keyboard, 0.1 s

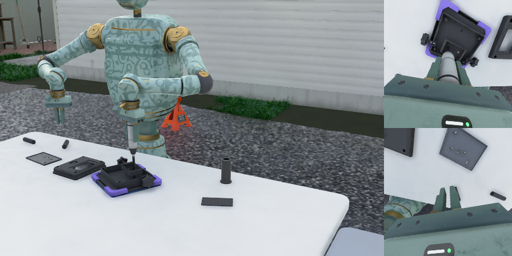R -621 581 2030, 0 100 0, -100 0 1, 11. L -238 551 1683, -1 100 -1, -70 0 71, 34. Base. Camera 742, 0 29 96, 100 1 0

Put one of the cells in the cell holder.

L> x34
